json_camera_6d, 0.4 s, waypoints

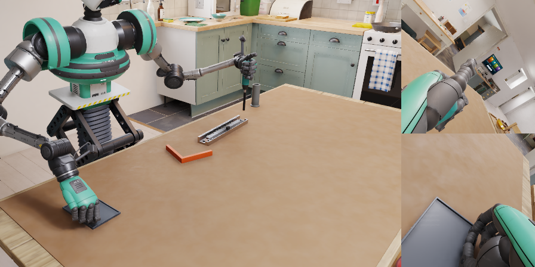R -315 249 1052, -7 91 40, 77 31 -56, 0, tips 18 41 106, 19 53 108, 7 45 63, -11 43 56, -22 42 51. L 161 -276 1552, -57 30 -76, -82 -23 52, 0, tips 65 -96 79, 21 -45 80, 5 -43 80, -11 -36 77, -29 -49 77. Base. Camera 658, 1 -91 -41
{"right": {"position": [-0.315, 0.249, 1.052], "rotation": [0.636, -0.268, 0.723, 0.768, 0.308, -0.562], "gripper": 0.000, "thumb": [0.018, 0.041, 0.106], "index": [0.019, 0.053, 0.108], "middle": [0.007, 0.045, 0.063], "ring": [-0.011, 0.043, 0.056], "little": [-0.022, 0.042, 0.051]}, "left": {"position": [0.161, -0.276, 1.552], "rotation": [0.021, -0.923, -0.384, -0.822, -0.234, 0.520], "gripper": 0.000, "thumb": [0.065, -0.096, 0.079], "index": [0.021, -0.045, 0.080], "middle": [0.005, -0.043, 0.080], "ring": [-0.011, -0.036, 0.077], "little": [-0.029, -0.049, 0.077]}, "base": [0.000, 0.000, 0.000]}

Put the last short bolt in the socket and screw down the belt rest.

{"right": {"position": [-0.314, 0.251, 1.053], "rotation": [0.637, -0.269, 0.723, 0.768, 0.309, -0.561], "gripper": 0.001, "thumb": [0.021, 0.057, 0.095], "index": [0.022, 0.039, 0.098], "middle": [0.007, 0.045, 0.063], "ring": [-0.011, 0.043, 0.056], "little": [-0.022, 0.042, 0.051]}, "left": {"position": [0.161, -0.276, 1.551], "rotation": [0.014, -0.920, -0.393, -0.821, -0.234, 0.520], "gripper": 0.000, "thumb": [0.064, -0.096, 0.080], "index": [0.021, -0.044, 0.077], "middle": [0.005, -0.044, 0.077], "ring": [-0.011, -0.038, 0.073], "little": [-0.029, -0.049, 0.076]}, "base": [0.000, 0.000, 0.000]}
